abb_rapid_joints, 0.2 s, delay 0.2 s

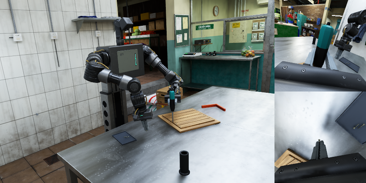R joints 86 39 -108 87 -58 6 12, 558 -273 57, 3 23 -97, -80 -57 -16, 2. L joints 40 24 -71 95 7 -6 -136, 586 -47 160, 57 -82 -1, -82 -57 -1, 32. Torso joints 729. Base. Camera 1369 -1083 588, -71 66 -25, 69 72 -7
T_ROB_R: MoveAbsJ [85.7,39.4,-108.4,87.1,-57.8,5.6,11.9], vmax, fine, tool0;
T_ROB_R: g_MoveTo 1.9;
T_ROB_L: MoveAbsJ [39.6,24.0,-71.1,95.3,7.1,-5.6,-135.6], vmax, fine, tool0;
T_ROB_L: g_MoveTo 31.9;
Set_torso [729.1];
Set_base [0.0,0.0,0.0];

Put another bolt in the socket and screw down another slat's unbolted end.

T_ROB_R: MoveAbsJ [85.5,35.4,-110.1,81.5,-50.6,12.5,-16.3], vmax, fine, tool0;
T_ROB_R: g_MoveTo 3.4;
T_ROB_L: MoveAbsJ [39.3,23.6,-71.2,94.2,7.4,-4.6,-135.7], vmax, fine, tool0;
T_ROB_L: g_MoveTo 0.4;
